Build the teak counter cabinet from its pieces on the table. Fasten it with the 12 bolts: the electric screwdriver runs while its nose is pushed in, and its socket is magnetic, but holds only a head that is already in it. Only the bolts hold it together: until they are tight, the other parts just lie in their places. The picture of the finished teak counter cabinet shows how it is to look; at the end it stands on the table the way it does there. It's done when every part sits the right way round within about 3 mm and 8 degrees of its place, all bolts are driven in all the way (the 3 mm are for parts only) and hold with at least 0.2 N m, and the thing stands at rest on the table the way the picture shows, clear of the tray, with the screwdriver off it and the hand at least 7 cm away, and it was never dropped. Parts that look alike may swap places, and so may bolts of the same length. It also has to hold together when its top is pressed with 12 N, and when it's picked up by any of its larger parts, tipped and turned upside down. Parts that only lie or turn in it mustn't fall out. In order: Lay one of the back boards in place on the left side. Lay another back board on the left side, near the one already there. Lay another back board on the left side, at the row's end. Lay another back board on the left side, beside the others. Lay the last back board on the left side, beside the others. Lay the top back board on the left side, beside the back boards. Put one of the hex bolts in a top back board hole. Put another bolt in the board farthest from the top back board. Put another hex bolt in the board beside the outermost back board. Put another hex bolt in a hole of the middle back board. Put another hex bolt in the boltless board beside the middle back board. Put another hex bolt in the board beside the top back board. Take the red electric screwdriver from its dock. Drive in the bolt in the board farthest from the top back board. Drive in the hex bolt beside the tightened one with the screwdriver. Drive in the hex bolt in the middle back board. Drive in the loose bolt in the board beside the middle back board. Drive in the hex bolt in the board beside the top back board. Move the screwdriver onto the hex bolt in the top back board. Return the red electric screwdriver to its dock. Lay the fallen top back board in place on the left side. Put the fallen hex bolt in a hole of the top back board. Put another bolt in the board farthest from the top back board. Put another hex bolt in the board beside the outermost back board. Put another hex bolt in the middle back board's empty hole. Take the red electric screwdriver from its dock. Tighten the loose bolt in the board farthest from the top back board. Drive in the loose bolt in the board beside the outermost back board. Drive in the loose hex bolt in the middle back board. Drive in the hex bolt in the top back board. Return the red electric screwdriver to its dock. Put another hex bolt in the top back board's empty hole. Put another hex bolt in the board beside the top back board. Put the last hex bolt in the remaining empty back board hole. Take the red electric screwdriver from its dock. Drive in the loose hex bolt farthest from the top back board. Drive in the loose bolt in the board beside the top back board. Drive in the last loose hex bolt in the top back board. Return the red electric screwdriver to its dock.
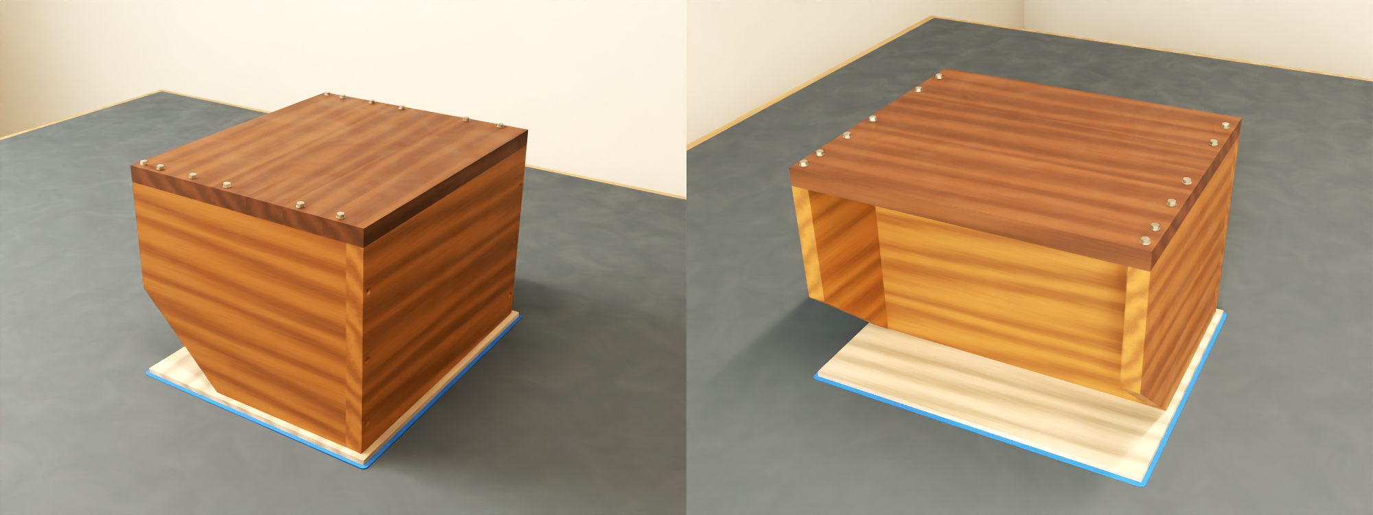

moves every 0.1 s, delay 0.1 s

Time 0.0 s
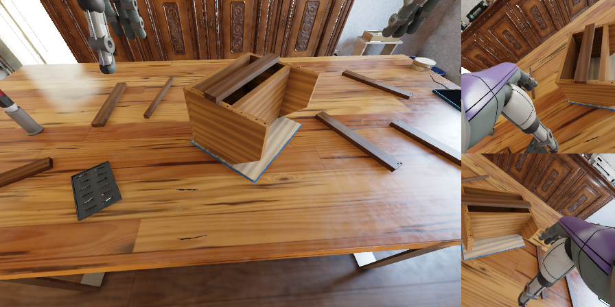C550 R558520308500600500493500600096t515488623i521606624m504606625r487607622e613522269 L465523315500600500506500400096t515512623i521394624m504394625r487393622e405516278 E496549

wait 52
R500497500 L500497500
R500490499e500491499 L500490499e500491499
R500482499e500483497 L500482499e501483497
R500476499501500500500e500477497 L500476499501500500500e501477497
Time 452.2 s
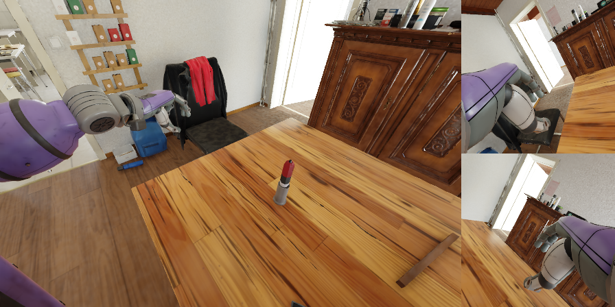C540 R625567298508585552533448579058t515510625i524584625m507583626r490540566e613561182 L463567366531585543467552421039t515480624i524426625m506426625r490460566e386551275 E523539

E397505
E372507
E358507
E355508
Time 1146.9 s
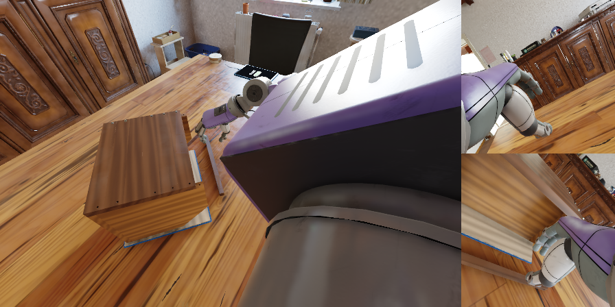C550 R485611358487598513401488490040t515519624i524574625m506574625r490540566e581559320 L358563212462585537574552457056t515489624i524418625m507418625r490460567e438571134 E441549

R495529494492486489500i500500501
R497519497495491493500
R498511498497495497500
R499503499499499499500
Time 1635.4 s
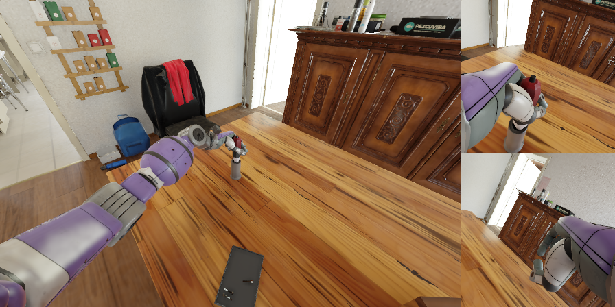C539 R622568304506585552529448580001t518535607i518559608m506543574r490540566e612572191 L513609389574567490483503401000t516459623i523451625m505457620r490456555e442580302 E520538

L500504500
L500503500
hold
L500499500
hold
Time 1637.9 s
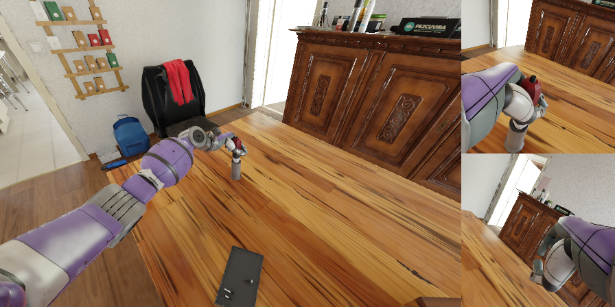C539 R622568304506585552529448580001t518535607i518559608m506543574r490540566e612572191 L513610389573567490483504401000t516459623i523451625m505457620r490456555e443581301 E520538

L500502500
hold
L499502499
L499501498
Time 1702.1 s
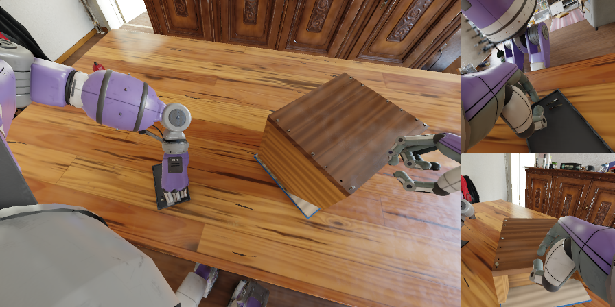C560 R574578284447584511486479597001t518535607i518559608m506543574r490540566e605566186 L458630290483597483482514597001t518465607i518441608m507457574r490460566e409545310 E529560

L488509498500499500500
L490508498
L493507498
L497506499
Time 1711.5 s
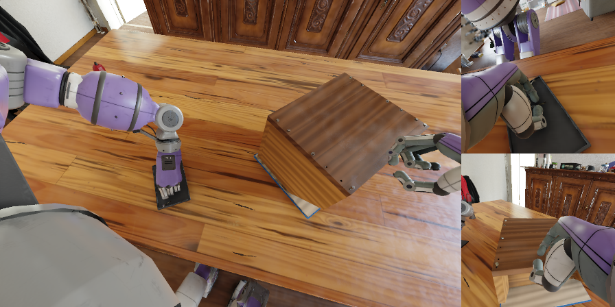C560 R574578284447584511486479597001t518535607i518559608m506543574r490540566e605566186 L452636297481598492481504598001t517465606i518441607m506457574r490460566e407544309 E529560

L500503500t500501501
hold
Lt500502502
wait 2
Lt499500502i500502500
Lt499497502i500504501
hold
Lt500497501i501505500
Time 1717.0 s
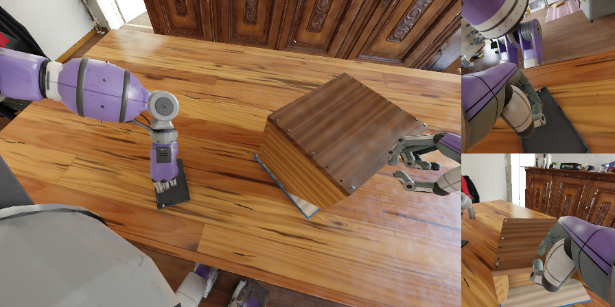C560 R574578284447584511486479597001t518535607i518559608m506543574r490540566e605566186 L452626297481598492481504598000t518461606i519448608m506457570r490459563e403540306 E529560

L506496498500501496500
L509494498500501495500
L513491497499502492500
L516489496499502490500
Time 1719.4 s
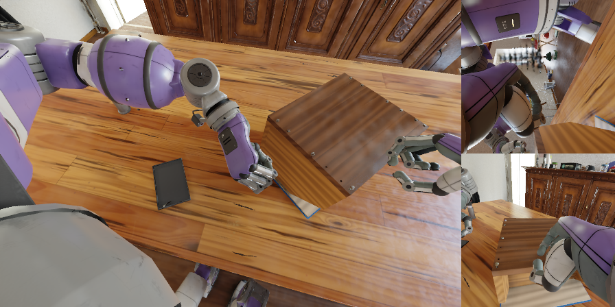C560 R574578284447584511486479597001t518535607i518559608m506543574r490540566e605567186 L523585284582556485511511599000t518461606i519448608m506457570r490459563e417545316 E529560

R499499502500499500500 L535481496502500487500
R498499504 L536482496502500488500
R497499505500498500500 L534483497502500489500e525517504
R496499505500498500500 L530485498502500490500
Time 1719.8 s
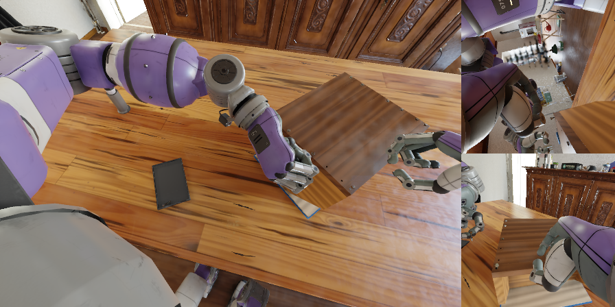C560 R574577285447584511486479597001t518535607i518559608m506543574r490540566e606567187 L539575282591540486513506599000t518461606i519448608m506457570r490459563e428548320 E529560

R496498506501498500500 L526487498502499491500
R496498506501498500500 L523488498501499492500
R496499506500498500500 L518490499501500494500
R497499506500498499500 L514492499501500496500
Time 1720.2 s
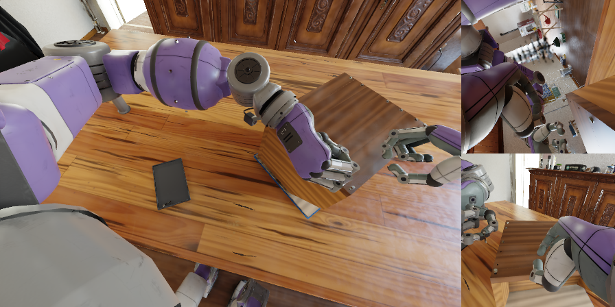C560 R572577288447584509482478596001t518535607i518559608m506543574r490540566e606568191 L551569281595527487513502599000t518461606i519448608m506457570r490459563e437554321 E529560

R498499505 L509494500501499497500
R498499504501499500500 L506496499
hold
L501500500
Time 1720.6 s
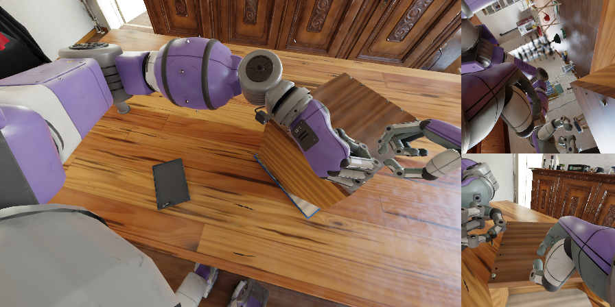C560 R571577290447584508480478595001t518535607i518559608m506543574r490540566e606569194 L556566281596523488513500599000t518461606i519448608m506457570r490459563e441555322 E529560

hold
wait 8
E493500
E471499
E444498
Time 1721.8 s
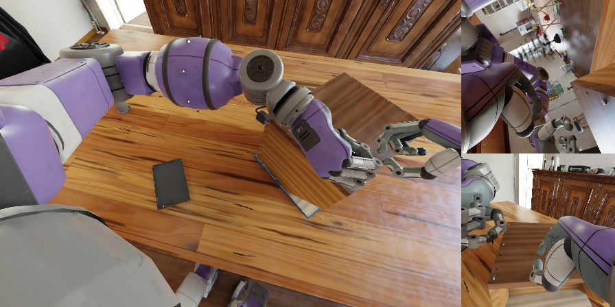C560 R571577291447584508479478595001t518535607i518559608m506543574r490540566e606569195 L556566281597523488512500599000t518461606i519448608m506457570r490459563e441555322 E529560

E426496
E430496
E453498
hold
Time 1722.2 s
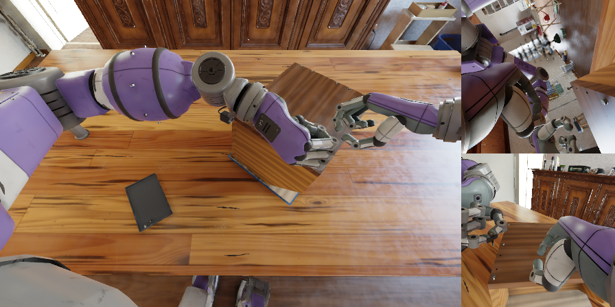C560 R551577308447584493453478585001t518535607i518559608m506543574r490540566e612569227 L539566295596523517483500598000t518461606i519448608m506457570r490459563e418555300 E512559

hold
hold
hold
hold
hold
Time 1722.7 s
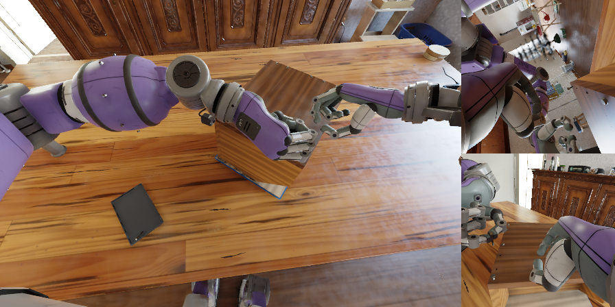C560 R547577310447584490448478583001t518535607i518559608m506543574r490540566e612569233 L536566297595523522478500597000t518461606i519448608m506457570r490459563e414555296 E509559

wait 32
L500501500m500500501
L500503500e500498501
L500505500t500499500
L500507500
L500511500e501511495
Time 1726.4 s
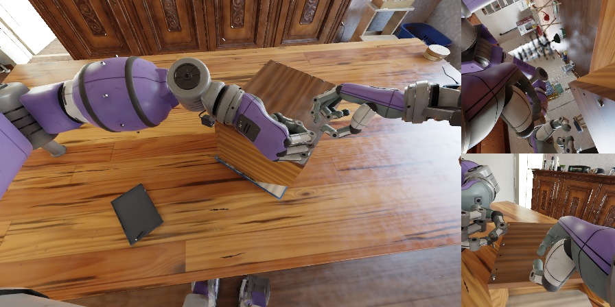C560 R546577310447584490448478583001t518535607i518559608m506543574r490540566e612569233 L536568297595523522478500597000t518461606i519448608m506457570r490459563e414555296 E509559

L500513500r500501501
L499514500m500500501
L499515500
L500515499
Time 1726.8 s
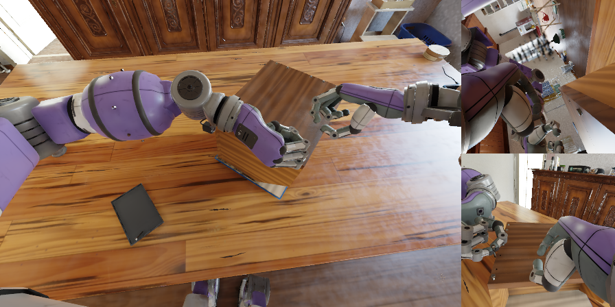C560 R547577311447584490448478583001t518535607i518559608m506543574r490540566e612569233 L535574297595523522478500597000t518461606i519448608m506457571r490460563e414560294 E509559

L500513499
L500510500
L500506500
L500503500
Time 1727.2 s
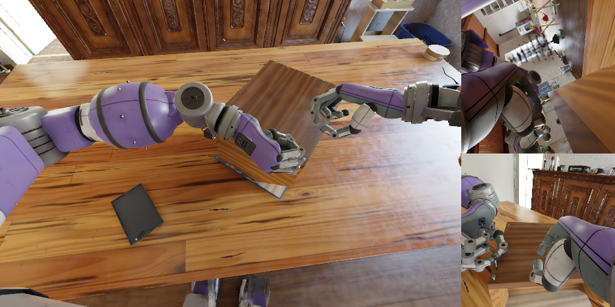C560 R547577311447584490448478583001t518535607i518559608m506543574r490540566e612569233 L536579297595523522478500597000t518461606i519448608m506457571r490460563e415563292 E509559

hold
hold
L500500500
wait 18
L500501500
hold
L501502500
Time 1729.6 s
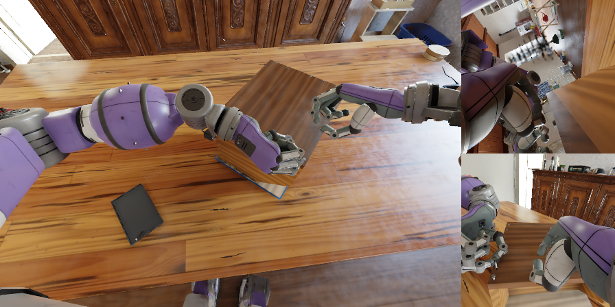C560 R547577311447584490448478583001t518535607i518559608m506543574r490540566e612569233 L535580297595523522478500597000t518461606i519448608m506457571r490460563e415564292 E509559

hold
L501501499
hold
hold
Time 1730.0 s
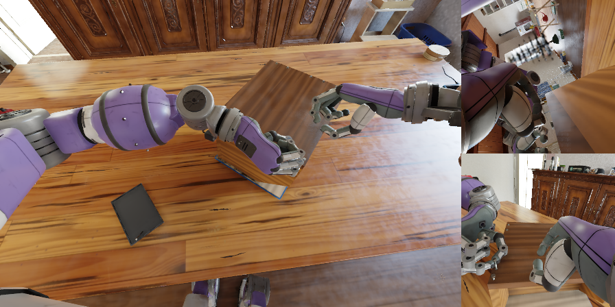C560 R547577311447584490448478583001t518535607i518559608m506543574r490540566e612569233 L536580296595523522478500597000t518461606i519448608m506457571r490460563e415564292 E509559

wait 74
L499501500
hold
L500500500
hold
hold
hold
hold
hold
hold
hold
hold
hold
hold
hold
hold
hold
hold
hold
hold
hold
hold
hold
hold
hold
hold
L499501501
L499502501
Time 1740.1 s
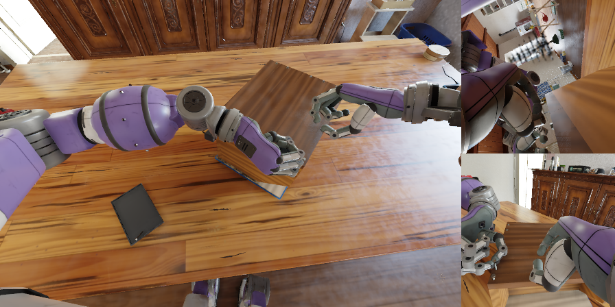C560 R547577311447584490448478583001t518535607i518559608m506543574r490540566e612569233 L536580296595523522478500597000t518461606i519448608m506457571r490460563e415564292 E509559

L499503500
hold
hold
hold
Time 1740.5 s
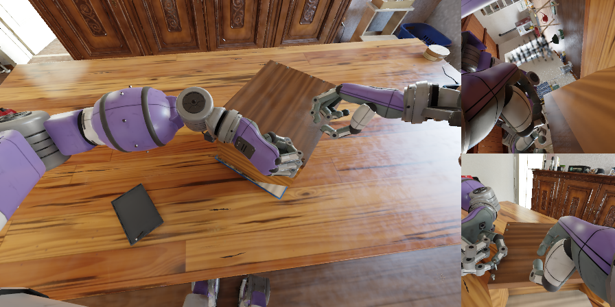C560 R547577311447584490448478583001t518535607i518559608m506543574r490540566e612569233 L535581297595523522478500597000t518461606i519448608m506457571r490460563e415565291 E509559

hold
hold
hold
hold
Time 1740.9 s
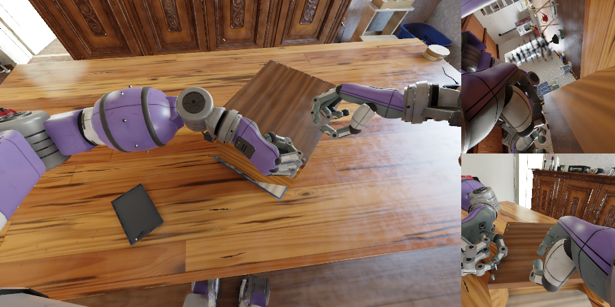C560 R547577311447584490448478583001t518535607i518559608m506543574r490540566e612569233 L535581297595523522478500597000t518461606i519448608m506457571r490460563e415565291 E509559

hold
hold
hold
hold
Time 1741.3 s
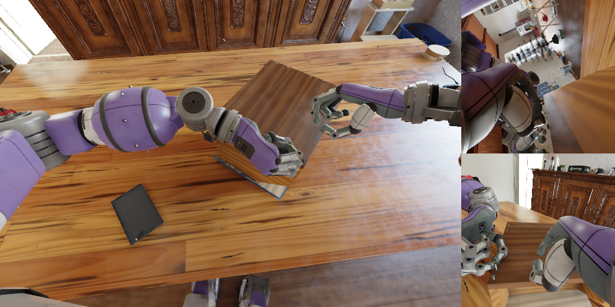C560 R547577311447584490448478583001t518535607i518559608m506543574r490540566e612569233 L535581297595523522478500597000t518461606i519448608m506457571r490460563e415565291 E509559

hold
hold
L500501500t500499500i500501500
Lt500501500i500499500e501506497
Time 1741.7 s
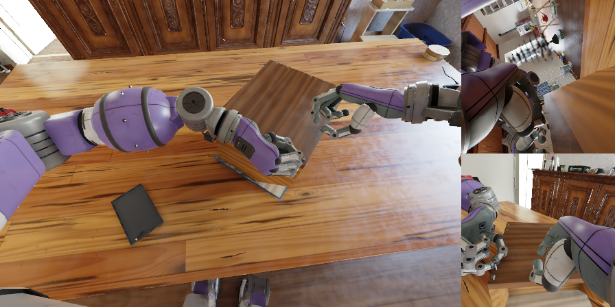C560 R547577311447584490448478583001t518535607i518559608m506543574r490540566e612569233 L535581297595523522478500597000t518461606i519448608m506457571r490460563e415565291 E509559

L500501500t500502500i500498500
Lt500503500i500497500
Lt500504500i499494500m500500501r500500501
Lm500500502r500500502
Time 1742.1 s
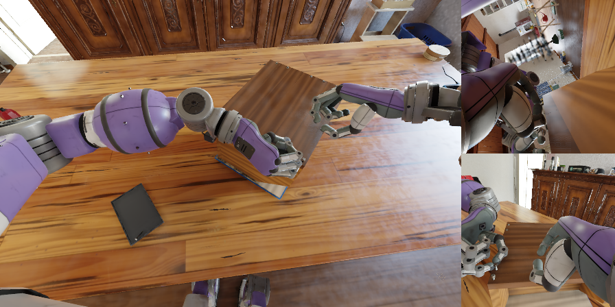C560 R546577310447584490448478583001t518535607i518559608m506543574r490540566e612569233 L535581297595523522478500597000t518462606i519446608m506457571r490460563e415566290 E509559

hold
Lm500500502
Lr500500501
hold
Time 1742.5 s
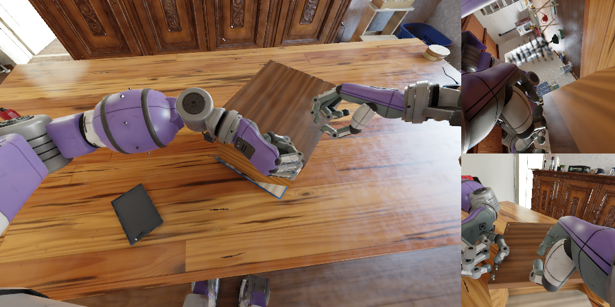C560 R547577310447584490448478583001t518535607i518559608m506543574r490540566e612569233 L535581297595523522478500597001t518465606i518441608m506457573r490460565e415566290 E509559

hold
hold
L498499500
L495499499
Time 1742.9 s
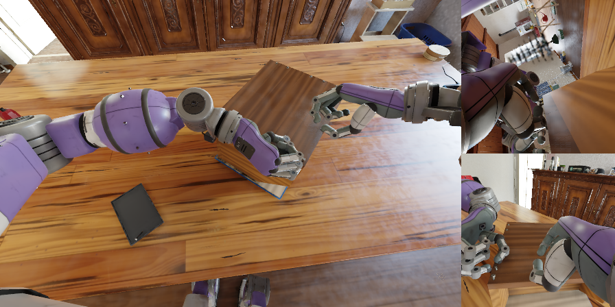C560 R547577310447584490448478583001t518535607i518559608m506543574r490540566e612569233 L535581297595523522478500597001t518465606i518441608m506457574r490460566e415566290 E509559

L493498498
L493497498
L495495498
L497491499
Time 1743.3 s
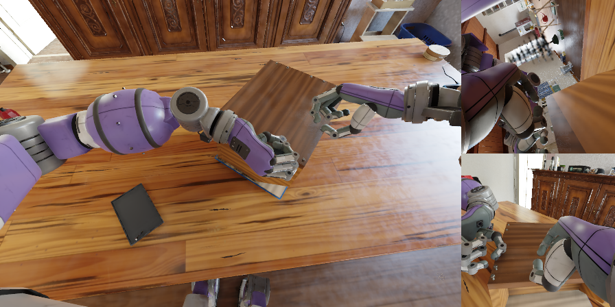C560 R547577310447584490448478583001t518535607i518559608m506543574r490540566e612569233 L533580296595523522478500597001t518465606i518441608m506457574r490460566e413565289 E509559

L498485500
L499481500e497489505
L499478500
L500478500
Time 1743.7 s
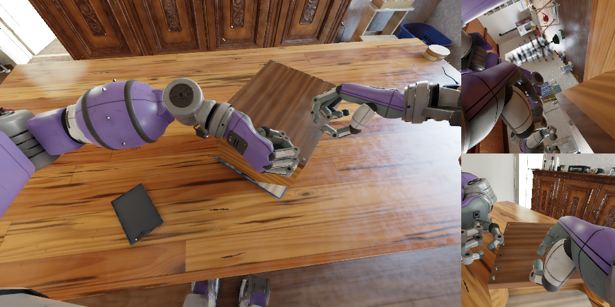C560 R547577310447584490448478583001t518535607i518559608m506543574r490540566e612569233 L532575296595523522477500597001t518465606i518441608m506457574r490460566e411562290 E509559

L500482500
L500487500
L500495500
hold
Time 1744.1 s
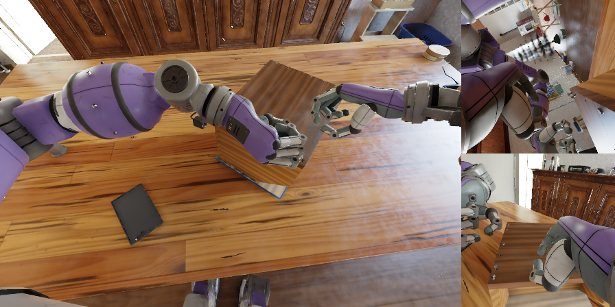C560 R547577310447584490448478583001t518535607i518559608m506543574r490540566e612569233 L532567296595523522478500597001t518465606i518441608m506457574r490460566e411559292 E509559

hold
hold
hold
hold
